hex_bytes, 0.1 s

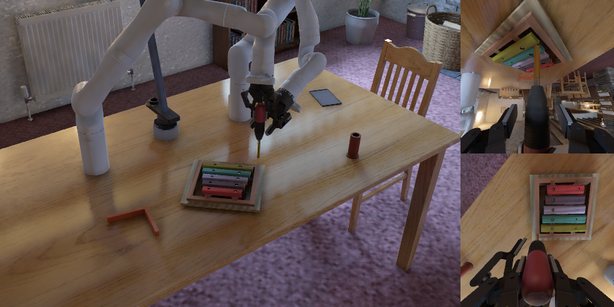R 114 873 1575, 0 100 -1, -99 0 14, 35. L 122 931 1583, -59 49 -64, 73 -1 -69, 62. Camera 1126, 1 55 84, 100 -2 0

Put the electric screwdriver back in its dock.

800800800800800800FFF8047FD807800800800465
